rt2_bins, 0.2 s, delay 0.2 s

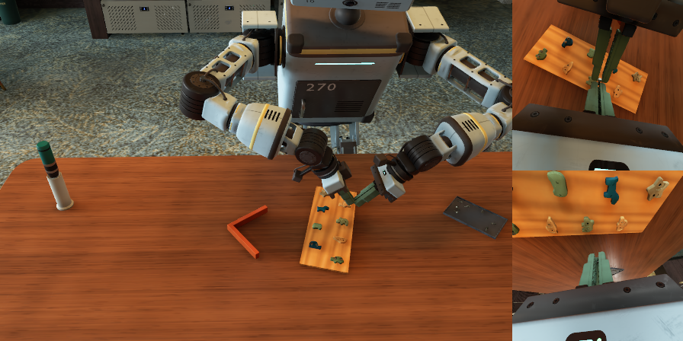R 480 -13 89, 0 55 -83, -100 0 0, 6. L 480 16 81, 0 -66 -75, -100 0 0, 2. Base. Camera 1353 -278 893, -78 1 -63, 2 100 0

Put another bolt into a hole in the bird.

0 128 128 128 128 128 128 255 128 128 128 128 128 128 216 128 128 128
